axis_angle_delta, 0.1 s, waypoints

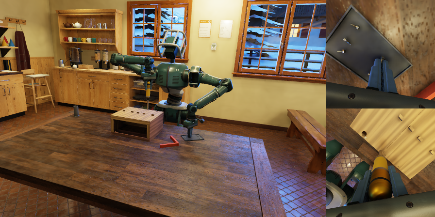R 317 -101 1080, 0 0 -100, 81 -59 0, 31. L 400 266 781, 0 0 -100, 90 -44 0, 2. Base. Camera 1799 502 1369, -92 -29 -27, -32 95 5

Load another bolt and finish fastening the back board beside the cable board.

right position: 0.0 0.0 -0.1; rotation: -0.56 -0.82 -0.13 0.2; gripper: 0.0
left position: 0.0 0.0 1.7; rotation: -0.73 0.33 -0.60 0.5; gripper: 0.0
base: 0.0 0.0 0.0
